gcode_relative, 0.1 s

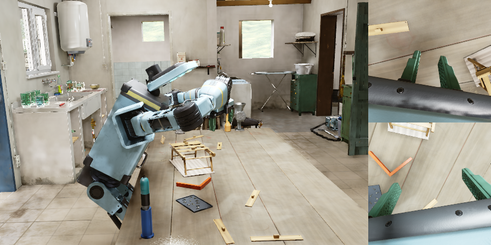R 468 -173 1063, 1 33 -94, 77 61 22, 110. L 470 368 923, 0 0 -100, -47 -88 0, 33. Base. Camera 277 -1836 1416, 1 98 -20, 100 -1 -3

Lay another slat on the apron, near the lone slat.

T2 G91 G1 X8.0 Y18.8 Z-8.8 A-0.1 B0.1 C2.4 S33.1
